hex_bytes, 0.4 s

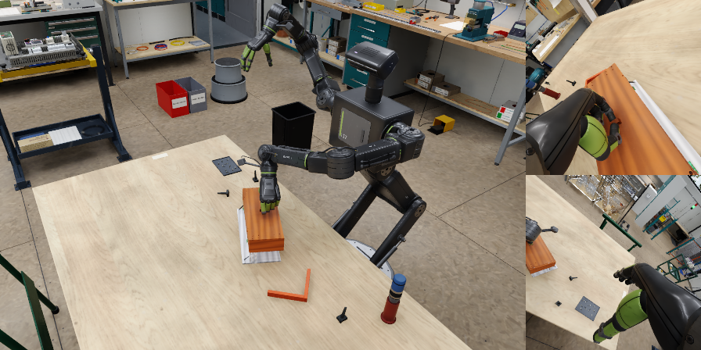R -7 582 1658, 0 100 0, -84 0 -54, 96, tips 15 -12 123, 21 106 124, 4 106 125, -13 107 122, -28 104 102. L 20 986 1206, -5 100 3, -8 -3 100, 0, tips 18 -37 107, 19 -53 109, 6 -45 63, -11 -43 56, -21 -42 51. Base. Camera 1103, 1 56 83, 100 -2 0

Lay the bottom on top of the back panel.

8008008008008008000008008008008008008008008008008008008008008008007F782680F800800800FFF800800800800800800800800800800800800800800800800800800
